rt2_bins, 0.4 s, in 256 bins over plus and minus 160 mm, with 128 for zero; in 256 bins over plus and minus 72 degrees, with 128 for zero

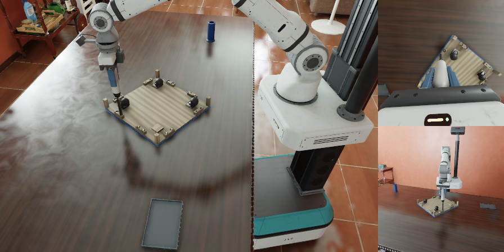R 720 -73 182, 1 1 -100, -19 -98 -1, 30. Base. Camera 612 829 776, -13 -72 -68, -99 17 0

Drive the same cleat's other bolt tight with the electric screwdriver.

0 128 128 125 128 128 128 255 128 128 128
